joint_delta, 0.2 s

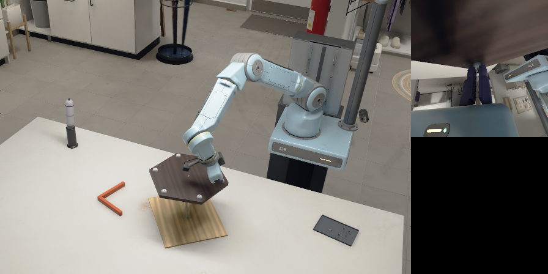R joints 36 56 23 73 -32 92 -164, 583 -194 219, -28 35 -89, -86 -50 7, 6. Torso joints 590. Base. Camera 1855 178 1266, -79 -27 -56, -36 93 6

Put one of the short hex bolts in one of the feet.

R500500500501500500500515
